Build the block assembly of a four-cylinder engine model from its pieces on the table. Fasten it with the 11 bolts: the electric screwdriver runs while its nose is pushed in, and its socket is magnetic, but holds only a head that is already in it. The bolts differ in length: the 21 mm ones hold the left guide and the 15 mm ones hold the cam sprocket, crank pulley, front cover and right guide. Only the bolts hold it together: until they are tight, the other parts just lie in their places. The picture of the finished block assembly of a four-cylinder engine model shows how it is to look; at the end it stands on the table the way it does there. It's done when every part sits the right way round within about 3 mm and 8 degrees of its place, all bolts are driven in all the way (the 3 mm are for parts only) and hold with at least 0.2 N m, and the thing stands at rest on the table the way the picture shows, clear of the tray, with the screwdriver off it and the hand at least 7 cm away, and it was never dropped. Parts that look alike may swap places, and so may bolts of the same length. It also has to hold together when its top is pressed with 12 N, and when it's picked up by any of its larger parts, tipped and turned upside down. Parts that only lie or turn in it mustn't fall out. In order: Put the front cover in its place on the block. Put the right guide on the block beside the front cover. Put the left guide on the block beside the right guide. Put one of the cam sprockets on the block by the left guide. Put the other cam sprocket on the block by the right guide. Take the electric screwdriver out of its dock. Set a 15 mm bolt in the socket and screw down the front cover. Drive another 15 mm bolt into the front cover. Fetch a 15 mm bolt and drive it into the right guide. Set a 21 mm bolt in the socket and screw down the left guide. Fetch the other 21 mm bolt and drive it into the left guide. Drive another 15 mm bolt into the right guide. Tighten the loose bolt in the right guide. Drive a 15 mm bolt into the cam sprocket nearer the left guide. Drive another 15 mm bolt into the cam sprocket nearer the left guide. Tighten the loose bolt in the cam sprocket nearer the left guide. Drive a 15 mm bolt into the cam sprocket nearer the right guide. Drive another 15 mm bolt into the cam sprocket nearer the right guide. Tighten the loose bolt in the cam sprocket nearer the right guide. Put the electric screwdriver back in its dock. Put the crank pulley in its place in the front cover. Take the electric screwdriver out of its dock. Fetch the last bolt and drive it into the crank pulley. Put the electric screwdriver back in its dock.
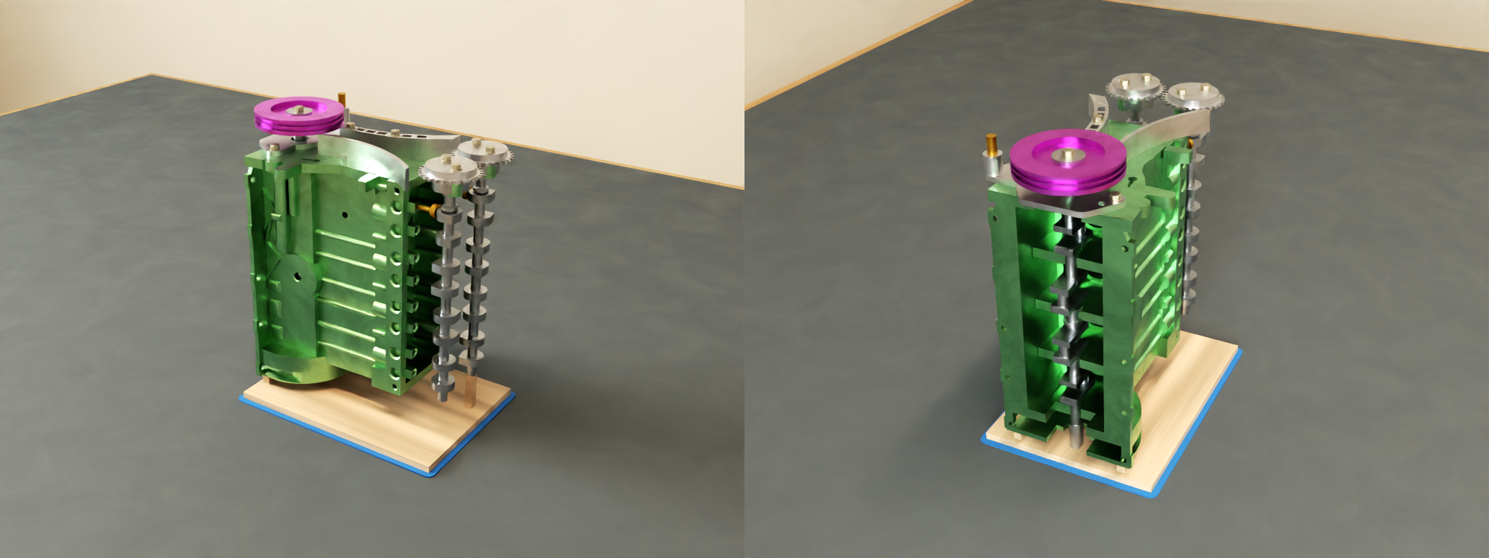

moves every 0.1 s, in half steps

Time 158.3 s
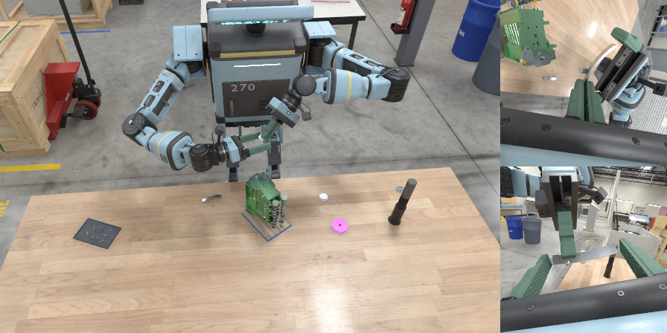C546 R513709479595493531526463411100e401722509 L512712483440566455434428482003e621681518

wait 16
R499500499
R493500496
R481502494
R467504489e479490508
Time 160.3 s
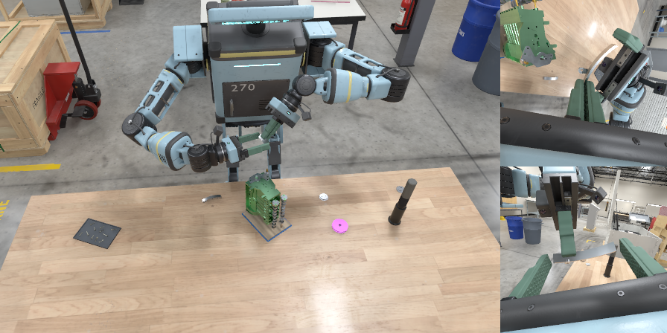C546 R512709478595493531526463411100e400722509 L512712483440566455434428482003e621681518

R453512486497500506460 L500502500
R445526492494498516500 L499504499501500499500
R443546502488496527500 L498510493507498493500
R445568512483496542500 L499524480515494484500
